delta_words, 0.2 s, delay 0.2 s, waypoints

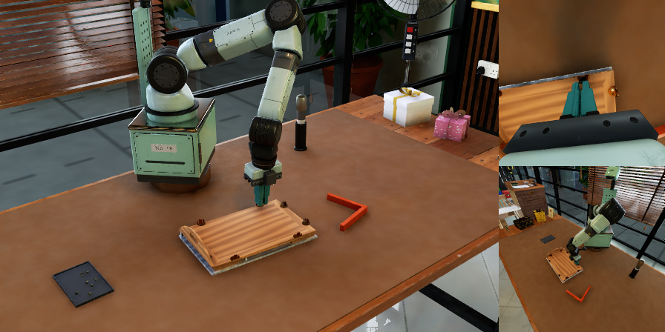R 17 823 1426, -6 99 11, 87 0 50, 6. Camera 875, -1 45 89, 100 2 0

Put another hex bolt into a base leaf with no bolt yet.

R down 3 away 1 tipaway 0 close 2
